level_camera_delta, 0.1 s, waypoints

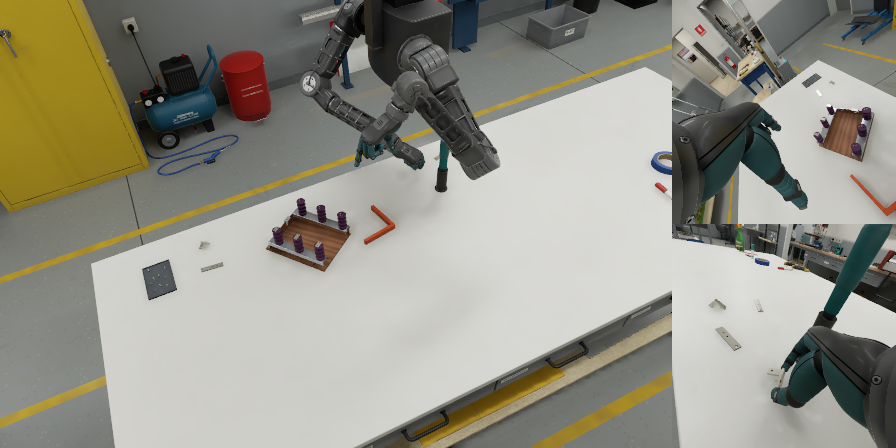R 206 1303 1569, 16 94 29, 87 0 -49, 18, tips 15 23 124, 15 68 125, 7 45 63, -10 43 56. L 38 911 1145, 0 100 0, 91 0 41, 72, tips 15 12 123, 15 -106 124, 6 -44 74, -10 -40 66. Base. Camera 1340, -6 71 70, 100 8 0

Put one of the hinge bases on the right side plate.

R500486500501501501486t501511498i501489498m500499501r500499500 L500500500500500500499t500500500i500500500m500500500r500501500
